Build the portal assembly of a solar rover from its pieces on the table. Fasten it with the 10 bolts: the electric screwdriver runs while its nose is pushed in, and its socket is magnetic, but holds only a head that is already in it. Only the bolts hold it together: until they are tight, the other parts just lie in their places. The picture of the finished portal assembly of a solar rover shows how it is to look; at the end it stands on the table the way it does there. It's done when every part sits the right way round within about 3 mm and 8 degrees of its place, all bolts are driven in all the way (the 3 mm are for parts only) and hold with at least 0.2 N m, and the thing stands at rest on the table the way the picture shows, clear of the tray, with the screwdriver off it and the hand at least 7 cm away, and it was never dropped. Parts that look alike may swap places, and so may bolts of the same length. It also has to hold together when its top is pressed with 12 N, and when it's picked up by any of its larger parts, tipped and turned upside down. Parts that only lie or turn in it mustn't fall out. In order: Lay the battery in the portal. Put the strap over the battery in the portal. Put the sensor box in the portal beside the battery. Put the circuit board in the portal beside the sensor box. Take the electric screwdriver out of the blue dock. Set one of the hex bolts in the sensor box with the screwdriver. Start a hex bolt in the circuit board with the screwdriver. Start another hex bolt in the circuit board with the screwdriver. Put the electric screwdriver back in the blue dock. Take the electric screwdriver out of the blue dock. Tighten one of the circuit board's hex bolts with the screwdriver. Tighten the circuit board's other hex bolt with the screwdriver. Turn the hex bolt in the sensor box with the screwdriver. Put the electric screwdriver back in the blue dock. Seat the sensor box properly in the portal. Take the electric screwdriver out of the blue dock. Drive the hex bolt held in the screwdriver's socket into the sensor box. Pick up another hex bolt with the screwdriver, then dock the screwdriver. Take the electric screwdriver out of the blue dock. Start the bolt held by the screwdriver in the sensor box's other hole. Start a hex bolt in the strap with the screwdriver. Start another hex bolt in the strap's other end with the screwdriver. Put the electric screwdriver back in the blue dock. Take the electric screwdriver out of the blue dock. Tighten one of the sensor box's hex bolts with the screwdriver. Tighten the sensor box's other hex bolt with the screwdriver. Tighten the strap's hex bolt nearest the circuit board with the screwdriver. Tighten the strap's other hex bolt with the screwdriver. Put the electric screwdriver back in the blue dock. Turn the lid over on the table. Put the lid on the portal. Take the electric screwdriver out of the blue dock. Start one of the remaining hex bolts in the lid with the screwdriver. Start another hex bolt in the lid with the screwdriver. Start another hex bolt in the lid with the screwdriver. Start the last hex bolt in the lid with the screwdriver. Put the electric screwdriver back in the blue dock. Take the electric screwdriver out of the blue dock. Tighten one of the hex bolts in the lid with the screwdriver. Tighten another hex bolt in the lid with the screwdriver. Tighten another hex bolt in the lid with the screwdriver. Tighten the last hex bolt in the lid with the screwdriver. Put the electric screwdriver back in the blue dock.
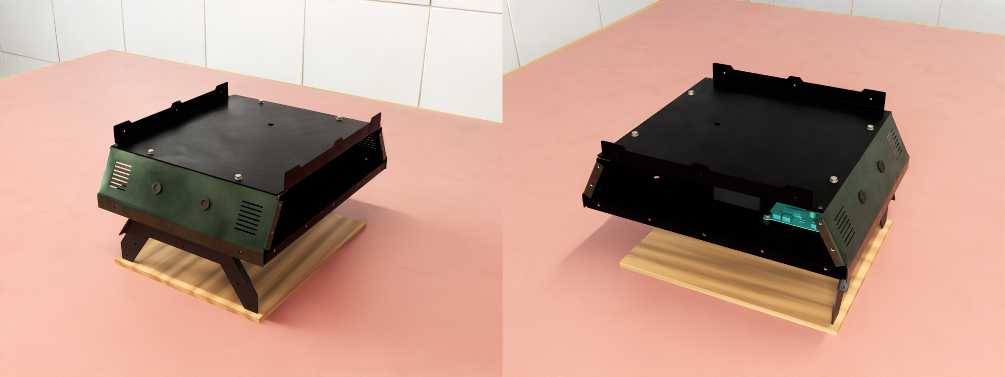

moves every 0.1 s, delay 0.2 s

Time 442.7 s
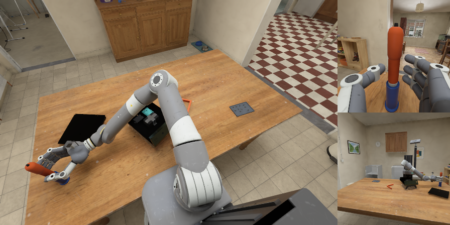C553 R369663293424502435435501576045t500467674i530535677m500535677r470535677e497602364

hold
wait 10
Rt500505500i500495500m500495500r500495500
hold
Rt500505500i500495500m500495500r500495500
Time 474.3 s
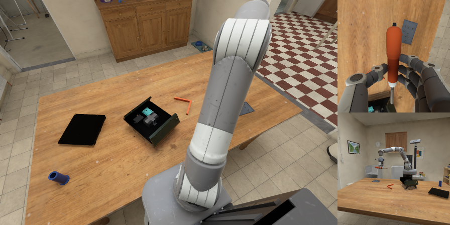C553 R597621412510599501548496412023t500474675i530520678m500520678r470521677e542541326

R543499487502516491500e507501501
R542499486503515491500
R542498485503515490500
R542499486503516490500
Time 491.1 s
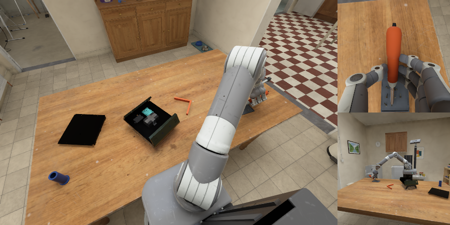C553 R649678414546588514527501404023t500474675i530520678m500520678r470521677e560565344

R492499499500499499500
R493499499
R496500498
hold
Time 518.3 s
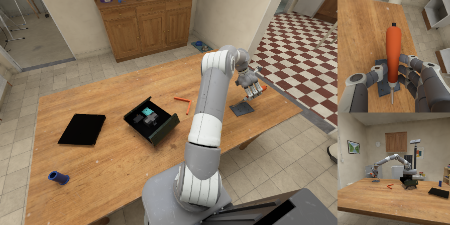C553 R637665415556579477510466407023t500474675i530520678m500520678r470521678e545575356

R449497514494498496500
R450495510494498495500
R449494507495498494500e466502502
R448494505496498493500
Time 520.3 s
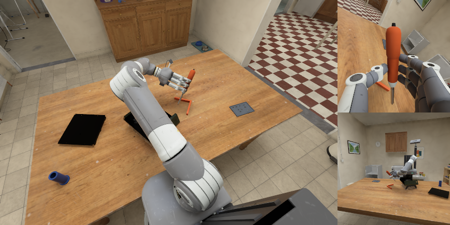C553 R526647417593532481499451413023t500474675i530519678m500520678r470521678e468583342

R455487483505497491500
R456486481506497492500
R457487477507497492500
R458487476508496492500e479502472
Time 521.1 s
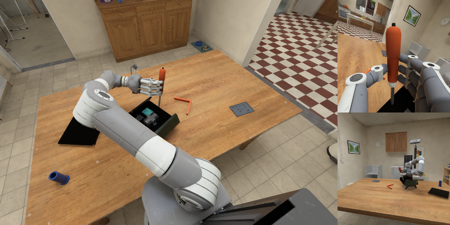C553 R486635399599511497501470404023t500474675i530519678m500520678r470521678e446586318

R462488471510496495500
R462488468510496495500
R464489466511495495500
R466491465511495496500e491504466
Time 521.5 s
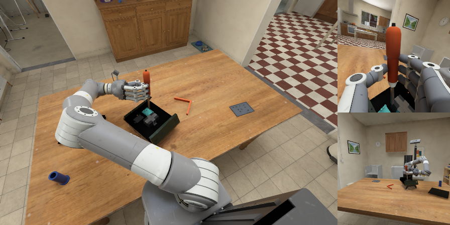C553 R469630387600503505506484401023t500474675i530519678m500520678r470521678e438588303

R467492464511495497500
R469495466511495497500
R475500472509497497500
R482508480506498497500
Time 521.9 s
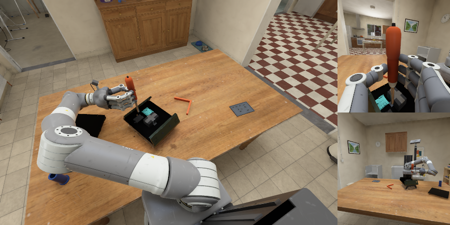C553 R451626370599495515515503401023t500474675i530519678m500520678r470521678e433590283

R490515489504499498500
R495521494502499499500
R498525498
R499526499
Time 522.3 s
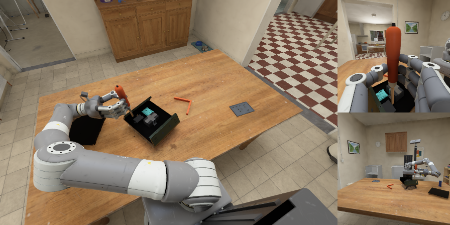C553 R446630364598492517518509402023t500474675i530519678m500520678r470521678e431595279

R500521500
R500514499
R501506499
R501501500
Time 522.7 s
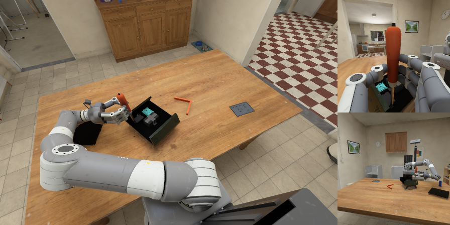C553 R445641363598491518518509402023t500474675i530519678m500520678r470521678e430602280

hold
hold
hold
hold
hold
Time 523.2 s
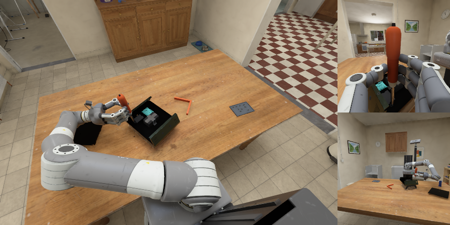C553 R445642363598491518518509402023t500474675i530519678m500520678r470521678e430602280

hold
hold
hold
hold
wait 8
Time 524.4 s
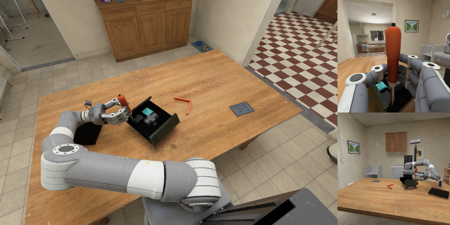C553 R445642363598491518518509402023t500474675i530519678m500520678r470521678e430602280

Rt500522492
hold
hold
hold
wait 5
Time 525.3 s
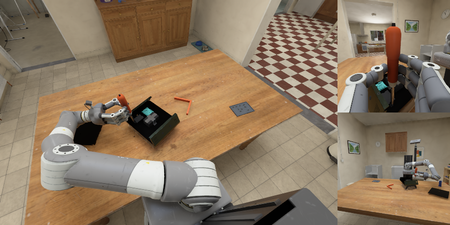C553 R445642363598491518518509402023t500474675i530519678m500520678r470521678e430602280

hold
hold
hold
hold
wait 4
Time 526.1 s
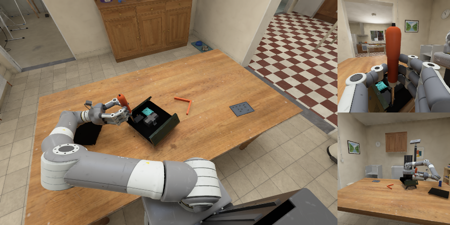C553 R445642363598491518518509402023t500474675i530519678m500520678r470521678e430602280

hold
hold
hold
hold
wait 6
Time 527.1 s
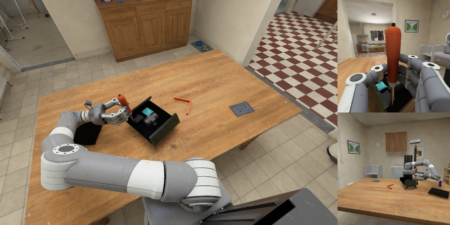C553 R445642363598491518518509402023t500474675i530519678m500520678r470521678e430602280

hold
hold
hold
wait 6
R500500500
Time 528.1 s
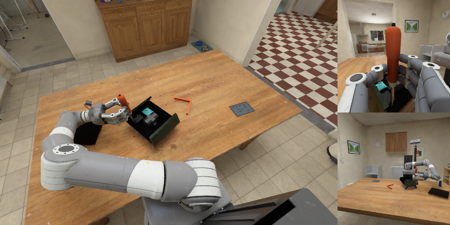C553 R445642363598491518518509402023t500474675i530519678m500520678r470521678e430602280

R500502500501500501500
R500502501
R501501501
R501500500
hold
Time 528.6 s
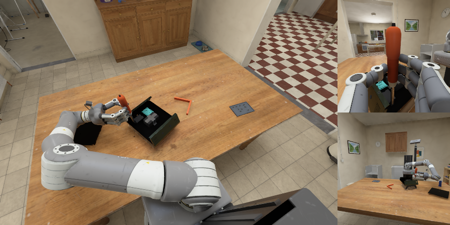C553 R445643363598492518518510402023t500474675i530519678m500520678r470521678e430603280

hold
hold
hold
hold
hold
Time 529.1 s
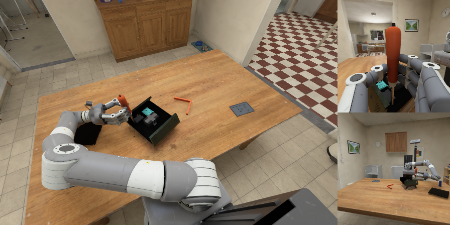C553 R445643363598492518518510402023t500474675i530519678m500520678r470521678e430603280

hold
hold
hold
hold
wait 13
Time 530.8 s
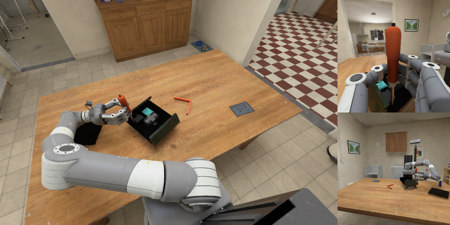C553 R445643363598492518518510402023t500474675i530519678m500520678r470521678e430603281

Ri500488496
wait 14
R501499500
hold
R501499500
hold
hold
hold
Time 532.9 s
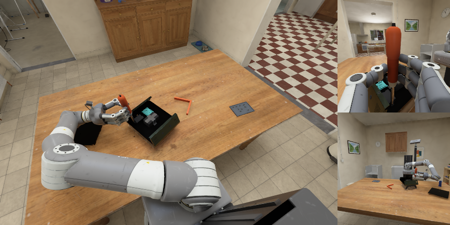C553 R446643363598492518518510402023t500474675i530519678m500520678r470521678e430602280

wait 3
R501500500
R503503501
R503503501
hold
R500500500
R499500500
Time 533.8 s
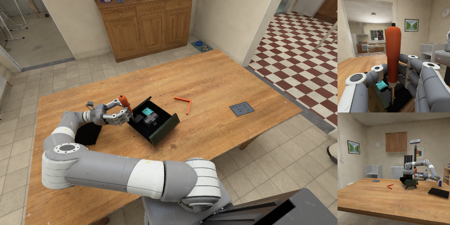C553 R446644364598492518518510402023t500474675i530519678m500520678r470521678e430603281

R500499501
R502499502498500502500
R503499503497500503500
R503498504497500503500
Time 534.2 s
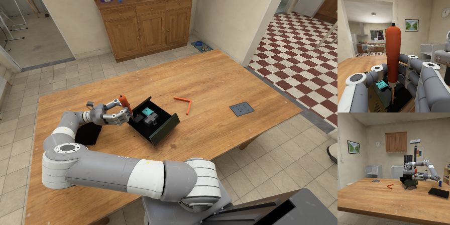C553 R446644364598493518518510402023t500474675i530519678m500520678r470521678e430603281

R502499503
hold
hold
hold
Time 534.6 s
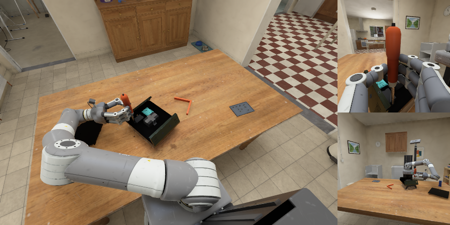C553 R447644365598497518518507402023t500474675i530519678m500520678r470521678e430600282

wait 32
R501499499
Re501495502
R501499499
hold
hold
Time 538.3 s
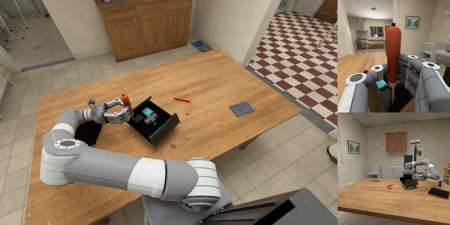C553 R447644365598497518518507402023t500474675i530519678m500520678r470521678e431599283

hold
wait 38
R501500500
R501501500
R501502500
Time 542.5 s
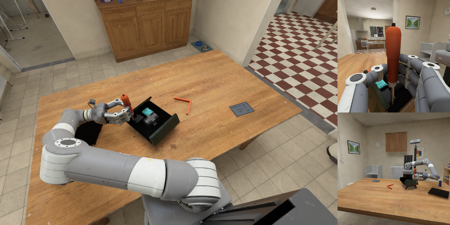C553 R447644365598497518518507402023t500474675i530519678m500520678r470521678e431599283

R501503500
hold
R501502499
hold
hold
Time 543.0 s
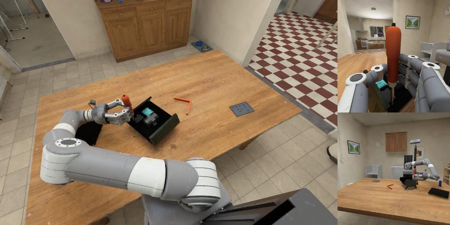C553 R448645365598497518518507402023t500474675i530520678m500520678r470521678e431599283

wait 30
R500502500
hold
hold
hold
hold
hold
hold
hold
hold
hold
hold
hold
hold
hold
hold
R500503500
hold
hold
hold
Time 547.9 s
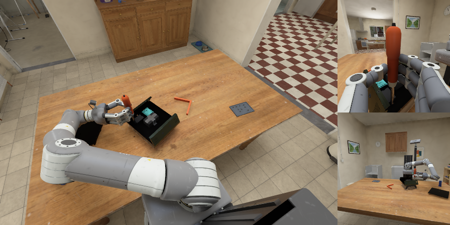C553 R448646365598497518518507402023t500474675i530519678m500520678r470521678e430599283

hold
hold
hold
hold
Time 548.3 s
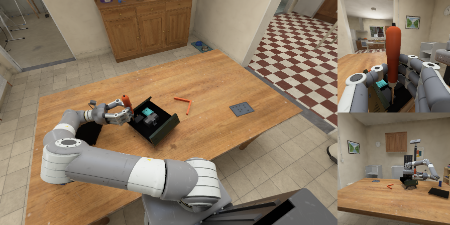C553 R448646365598496518518507402023t500474675i530519678m500520678r470521678e430599283

hold
hold
hold
hold
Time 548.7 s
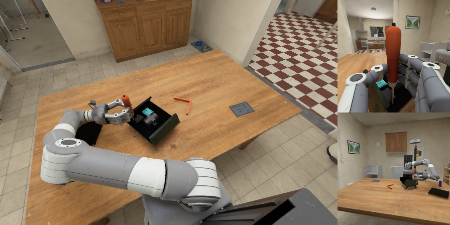C553 R448646365598496518518507402023t500474675i530519678m500520678r470521678e430599283

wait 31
Rm500486494
hold
hold
R500503499
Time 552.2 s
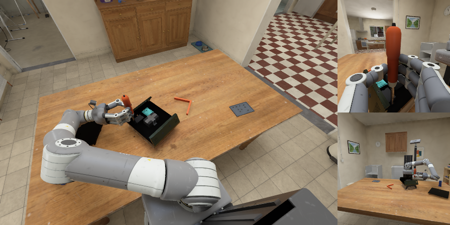C553 R448646365598496518518507402023t500474675i530519678m500520678r470521678e430599283

hold
Rm500486495
hold
hold
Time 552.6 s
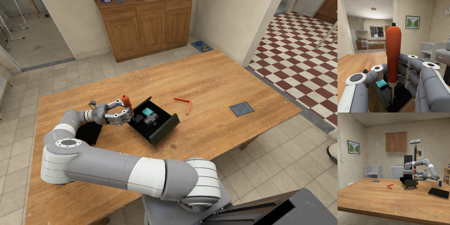C553 R448646365598496518518507402023t500474675i530519678m500520678r470521678e430600283

hold
hold
hold
hold
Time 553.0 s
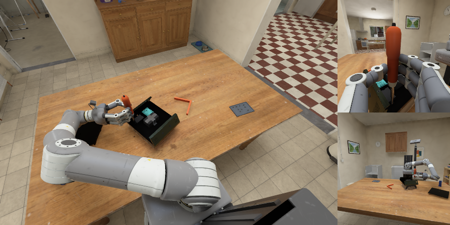C553 R448646365598496518518507402023t500474675i530519678m500520678r470521678e430600283

hold
hold
hold
hold
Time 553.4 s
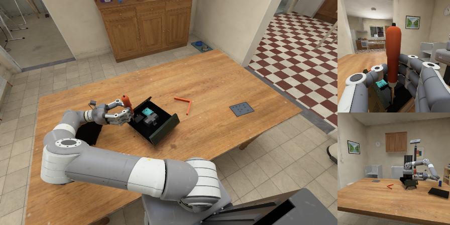C553 R448646365598496518518507402023t500474675i530519678m500520678r470521678e430600283

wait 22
Ri500488495
Rt500522491
hold
hold
hold
hold
hold
hold
hold
hold
hold
Ri500488496
hold
hold
hold
hold
hold
hold
hold
hold
hold
hold
hold
hold
R500501500
R500498500
R500494500
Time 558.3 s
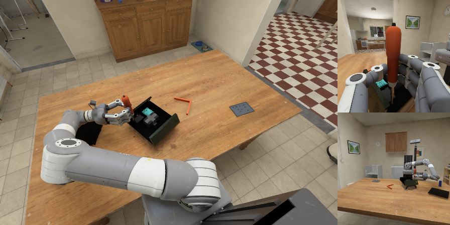C553 R448646365598496518518507402023t500474675i530519678m500520678r470521678e430600283

R500491499
R500488499
R499488498
R499491499
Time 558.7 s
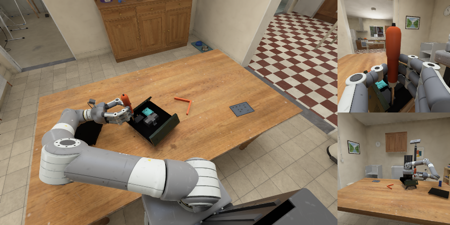C553 R448643365598497518518507402023t500474675i530519678m500520678r470521678e431598283

R499495499
hold
hold
hold
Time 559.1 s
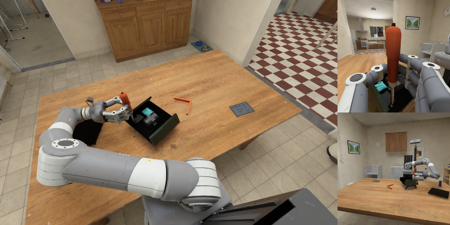C553 R447640364598497518518507402023t500474675i530519678m500520678r470521678e431597281

hold
hold
hold
hold
hold
Rm500487495
hold
hold
hold
hold
hold
hold
hold
hold
hold
hold
hold
hold
hold
hold
hold
hold
Rr500488496
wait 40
Rt500523491
hold
hold
hold
hold
Rm500487496
hold
hold
hold
hold
hold
hold
Rr500487495
hold
hold
hold
hold
hold
hold
hold
hold
hold
hold
Rm500487495
Rr500488496
hold
hold
hold
hold
hold
hold
hold
hold
hold
hold
hold
hold
hold
hold
hold
hold
hold
hold
hold
hold
hold
hold
hold
hold
hold
hold
hold
Ri500489496
R501498500
R501491500
R500481500
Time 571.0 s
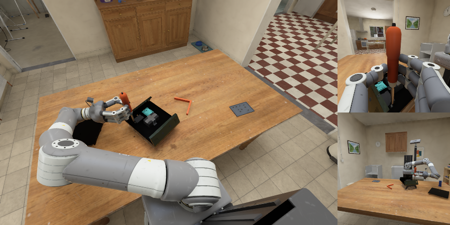C553 R447640364598497518518507402023t500474675i530519678m500520678r470521677e431597281

R499471498
R501465497500501501500
R512471499500504503500
R526481503501508505500
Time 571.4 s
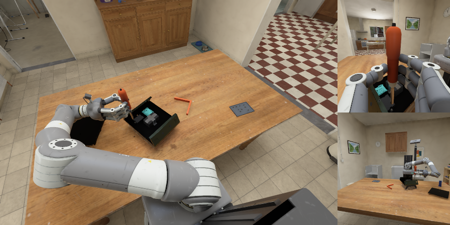C553 R447633364598497518518507402023t500474675i530520678m500520678r470521677e432593279

R540490506502512507500
R547495506502513508500e515472521
R550498506502514509500
R550500506502514509500
